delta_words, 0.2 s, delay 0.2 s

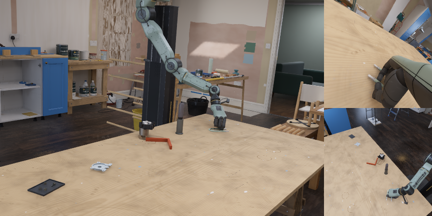R 418 617 2199, 0 100 0, 15 0 -99, 0, tips 22 44 128, 25 68 130, 8 53 82, -14 50 73. Base. Camera 615, 1 22 98, 100 -7 0

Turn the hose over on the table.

R left 1 up 21 ccw 4t501503499i500498499m500500500r500500500 B500500500
